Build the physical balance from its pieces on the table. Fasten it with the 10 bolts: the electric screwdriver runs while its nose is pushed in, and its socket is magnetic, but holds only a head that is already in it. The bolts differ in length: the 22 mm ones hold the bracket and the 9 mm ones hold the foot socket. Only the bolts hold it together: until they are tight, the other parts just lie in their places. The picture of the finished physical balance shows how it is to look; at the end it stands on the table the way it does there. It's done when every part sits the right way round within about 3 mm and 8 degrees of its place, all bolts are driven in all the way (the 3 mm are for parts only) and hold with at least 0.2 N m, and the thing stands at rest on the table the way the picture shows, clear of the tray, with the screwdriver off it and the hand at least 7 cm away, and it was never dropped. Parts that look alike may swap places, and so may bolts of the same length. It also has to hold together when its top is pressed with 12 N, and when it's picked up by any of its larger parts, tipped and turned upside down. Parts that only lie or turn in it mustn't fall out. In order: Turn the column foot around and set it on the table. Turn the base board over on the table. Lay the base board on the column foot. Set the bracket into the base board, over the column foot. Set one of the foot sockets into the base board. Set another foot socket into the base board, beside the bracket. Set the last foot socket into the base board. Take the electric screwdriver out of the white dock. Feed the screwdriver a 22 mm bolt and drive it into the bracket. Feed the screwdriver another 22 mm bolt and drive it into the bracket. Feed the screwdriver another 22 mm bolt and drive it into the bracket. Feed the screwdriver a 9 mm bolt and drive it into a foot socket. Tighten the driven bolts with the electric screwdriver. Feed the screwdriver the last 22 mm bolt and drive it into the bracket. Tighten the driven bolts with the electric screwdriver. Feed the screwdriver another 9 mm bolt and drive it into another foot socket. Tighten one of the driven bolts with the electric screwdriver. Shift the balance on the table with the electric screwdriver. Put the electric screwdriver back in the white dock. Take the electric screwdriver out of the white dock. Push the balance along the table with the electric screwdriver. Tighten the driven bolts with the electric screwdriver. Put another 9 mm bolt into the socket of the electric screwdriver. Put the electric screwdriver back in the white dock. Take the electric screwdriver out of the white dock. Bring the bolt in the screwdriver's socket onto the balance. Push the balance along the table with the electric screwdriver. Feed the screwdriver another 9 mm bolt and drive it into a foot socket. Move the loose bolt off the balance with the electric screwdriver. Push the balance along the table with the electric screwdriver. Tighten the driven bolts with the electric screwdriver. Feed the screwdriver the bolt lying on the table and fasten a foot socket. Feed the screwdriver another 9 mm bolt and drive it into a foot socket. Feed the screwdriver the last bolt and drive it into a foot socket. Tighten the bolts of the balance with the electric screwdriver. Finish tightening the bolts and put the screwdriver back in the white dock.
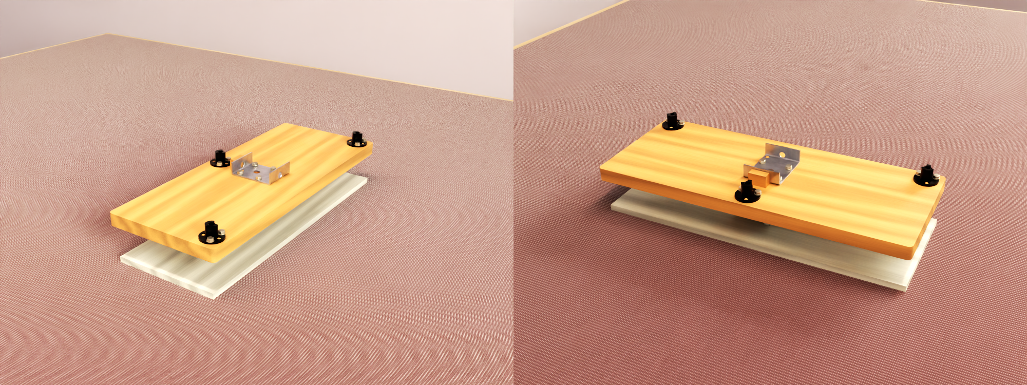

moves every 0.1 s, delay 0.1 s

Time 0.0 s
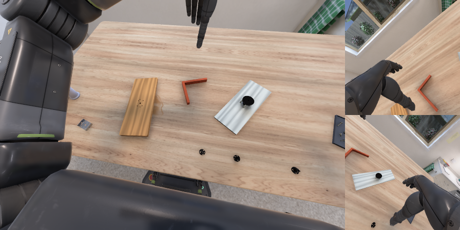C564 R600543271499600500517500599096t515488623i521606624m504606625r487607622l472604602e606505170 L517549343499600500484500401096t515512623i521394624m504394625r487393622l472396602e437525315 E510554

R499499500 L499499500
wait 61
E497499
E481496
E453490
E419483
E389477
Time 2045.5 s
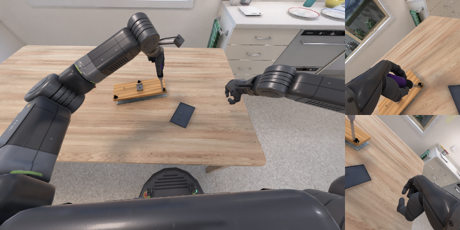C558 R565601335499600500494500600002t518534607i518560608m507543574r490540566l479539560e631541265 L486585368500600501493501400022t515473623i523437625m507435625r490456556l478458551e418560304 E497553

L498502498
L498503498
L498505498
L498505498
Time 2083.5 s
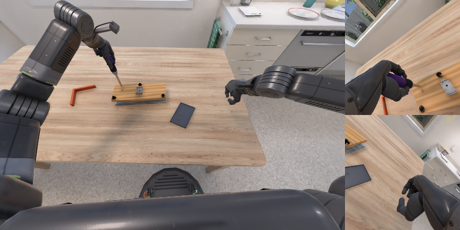C558 R564602334499600500493500600002t518534607i518560608m507543574r490540566l479539560e630542264 L424584375497600493519493402022t516473624i524436625m506434624r490457556l478458550e396563289 E497553

L500498499
hold
hold
hold
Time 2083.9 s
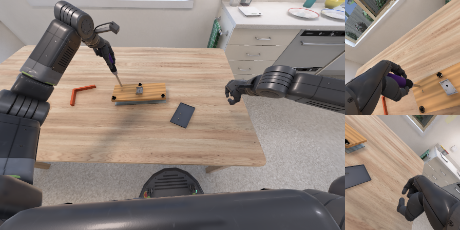C558 R564602334499600500493500600002t518534607i518560608m507543574r490540566l479539560e630542264 L424584375497600493519493402022t516473624i524436625m506434624r490457556l478458550e396563289 E497553

hold
Li497510497
hold
hold
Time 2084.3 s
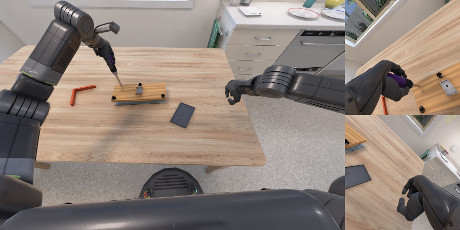C558 R564602334499600500493500600002t518534607i518560608m507543574r490540566l479539560e630542264 L424584375497600493519493402023t516473624i523436625m506434624r490457556l478458550e396563289 E497553

hold
hold
hold
hold
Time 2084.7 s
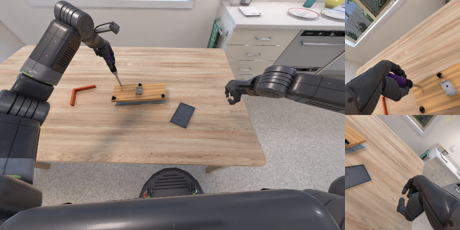C558 R564602334499600500493500600002t518534607i518560608m507543574r490540566l479539560e630542264 L424584375497600493519493402023t516473624i523436625m506434624r490457556l478458550e396563289 E497553

hold
hold
hold
hold
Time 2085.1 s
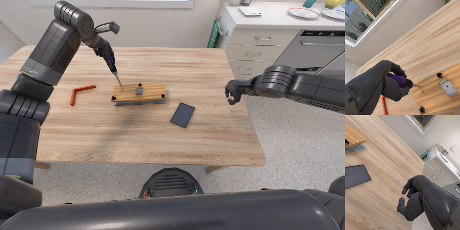C558 R564602334499600500493500600002t518534607i518560608m507543574r490540566l479539560e630542264 L424584375497600493519493402023t516473624i523436625m506434624r490457556l478458550e396563289 E497553

hold
hold
hold
L497499495
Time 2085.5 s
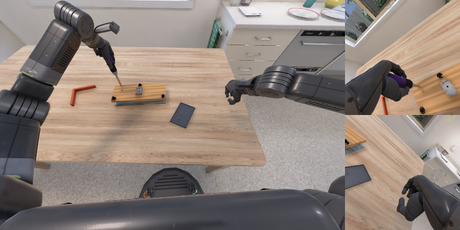C558 R564602334499600500493500600002t518534607i518560608m507543574r490540566l479539560e630542264 L424584375497600493519493402023t516473624i523436625m506434624r490457556l478458550e396563289 E497553

L494501490
L491503486
L491504486
L493503491
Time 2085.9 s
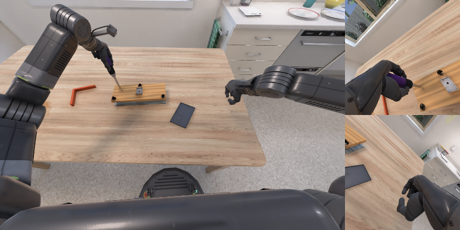C558 R564602334499600500493500600002t518534607i518560608m507543574r490540566l479539560e630542264 L421585371497600493519493402023t516473624i523436625m506434624r490457556l478458550e393565286 E497553

L498501496
L503499501
L508497503t501479493
L511497503
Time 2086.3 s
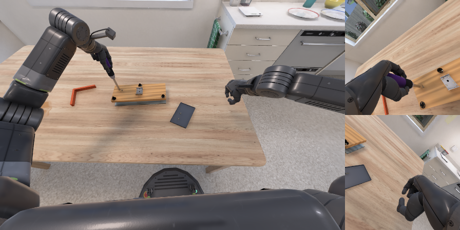C558 R564602334499600500493500600002t518534607i518560608m507543574r490540566l479539560e630542264 L422586371497600493519493402023t516473624i523436625m506434624r490457556l478458550e392566285 E497553

L513498502
L513498500i499510497
L511498498
L504497497
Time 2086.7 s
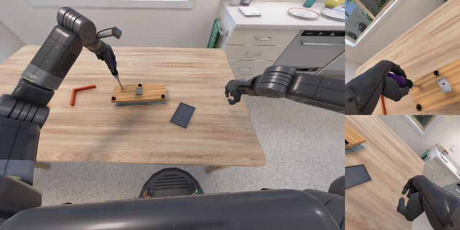C558 R564602334499600500493500600002t518534607i518560608m507543574r490540566l479539560e630542264 L427586371497600493519493402022t516473624i524436625m506434624r490457556l478458550e395566287 E497553

L495498496
L488498495
L486498494
L487498493
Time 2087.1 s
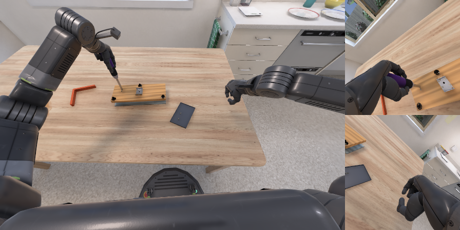C558 R564602334499600500493500600002t518534607i518560608m507543574r490540566l479539560e630542264 L423586370497600493519493402022t516473624i524436625m506434624r490457556l478458550e392566286 E497553

L490498492
L498498495
L505497500
L511497503
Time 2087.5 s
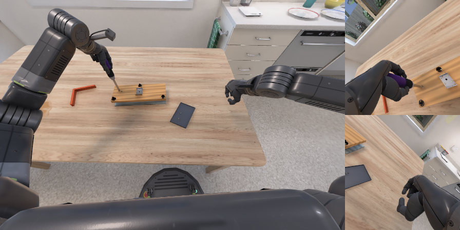C558 R564602334499600500493500600002t518534607i518560608m507543574r490540566l479539560e630542264 L422586368497600493519493402022t516473624i524436625m506434624r490457556l478458550e391566284 E497553

L513497503
L514497501
L512498499
L503498497
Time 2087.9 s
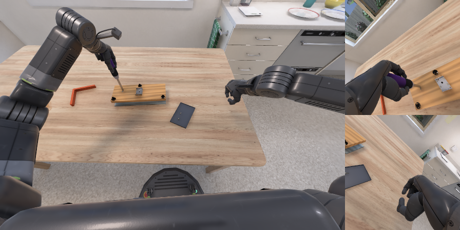C558 R564602334499600500493500600002t518534607i518560608m507543574r490540566l479539560e630542264 L427586369497600493519493402022t516473624i524436625m506434624r490457556l478458550e393566286 E497553

L494499496
L488498495e491497494
L486498494
L487497493
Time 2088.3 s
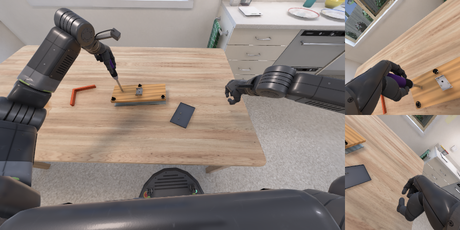C558 R564602334499600500493500600002t518534607i518560608m507543574r490540566l479539560e630542264 L425586368497600493519493402022t516473624i524436625m506434624r490457556l478458550e392566285 E497553

L489498492
L497498495
L505498500
L511498503
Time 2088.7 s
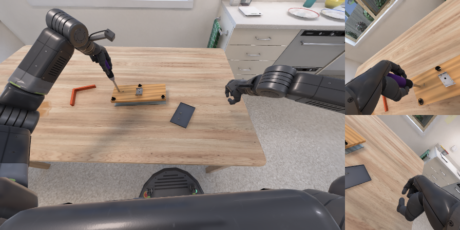C558 R564602334499600500493500600002t518534607i518560608m507543574r490540566l479539560e630542264 L423586366498600493519493402022t516473624i524436625m506434624r490457556l478458550e390566283 E497553

L513498503
L514497501
L512497499
L504498498t500479493
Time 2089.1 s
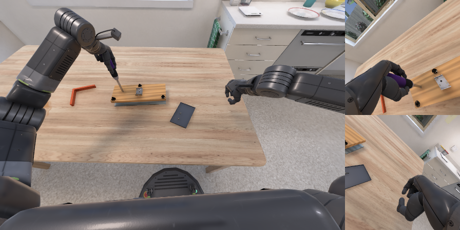C558 R564602334499600500493500600002t518534607i518560608m507543574r490540566l479539560e630542264 L427586367497600493519493402022t516473624i524436625m506434624r490457556l478458550e393566286 E497553

L495499497
L488499496
L487498494t501479493
L487498492
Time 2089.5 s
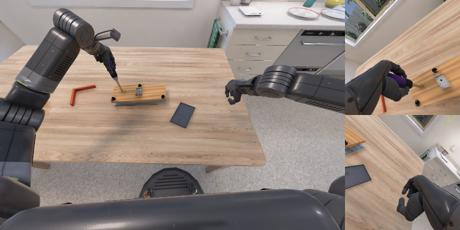C558 R564602334499600500493500600002t518534607i518560608m507543574r490540566l479539560e630542264 L424586366497600493519493402022t516473624i524436625m506434624r490457556l478458550e391566284 E497553

L489497492
L497498496
L505498500
L511499503
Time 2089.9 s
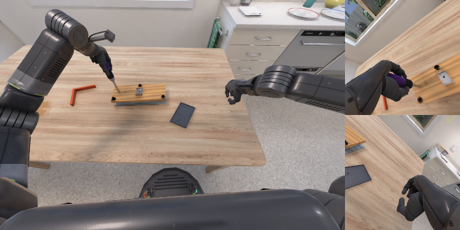C558 R564602334499600500493500600002t518534607i518560608m507543574r490540566l479539560e630542264 L422586365498600493519493402022t516472624i524436625m506434624r490457556l478458550e389567282 E497553

L513498503
L513498501
L512497499
L503497498
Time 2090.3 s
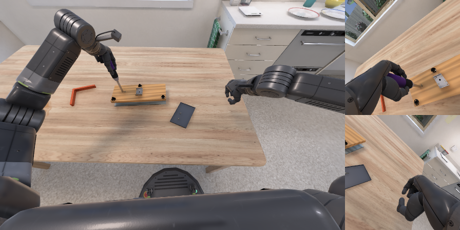C558 R564602334499600500493500600002t518534607i518560608m507543574r490540566l479539560e630542264 L428586366497600493519493402022t516473624i524436625m506434624r490457556l478458550e392567285 E497553

L495498497
L488498495
L486498493
L487498492
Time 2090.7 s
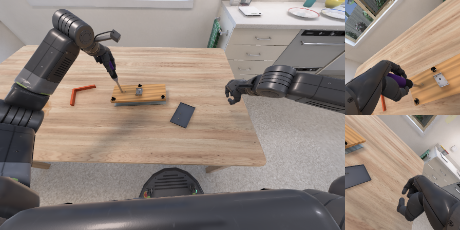C558 R564602334499600500493500600002t518534607i518560608m507543574r490540566l479539560e630542264 L425586365497600493519493402022t516472624i524436625m506434624r490457556l478458550e391567284 E497553

L490498492
L497497496
L504497500
L511498503
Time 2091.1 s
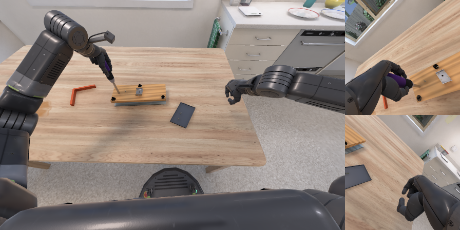C558 R564602334499600500493500600002t518534607i518560608m507543574r490540566l479539560e630542264 L423586363498600493519493402022t516472624i524436625m506434624r490457556l478458550e388567281 E497553

L514498503
L514498500
L512498498e503498504
L504498497
